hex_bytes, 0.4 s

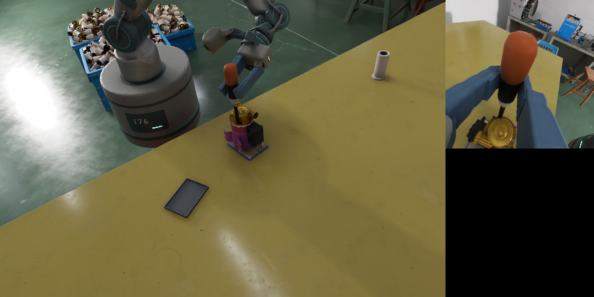R -61 546 762, -57 36 -73, -79 -1 61, 28. Base. Camera 781, -9 71 70, 99 13 0

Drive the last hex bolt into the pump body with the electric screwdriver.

7CF7FA812800800800FFF800800800
